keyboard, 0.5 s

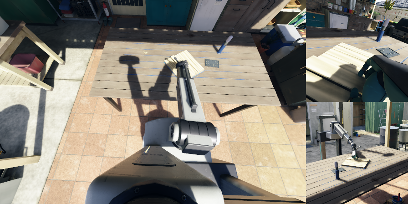R 287 854 738, -17 91 38, 85 -6 53, 13, tips 17 24 104, 17 72 106, 7 32 70, -8 28 64, -17 31 57. Base. Camera 884, 0 93 36, 100 0 0

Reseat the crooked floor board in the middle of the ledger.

> f3 k1 e1 j1 x13
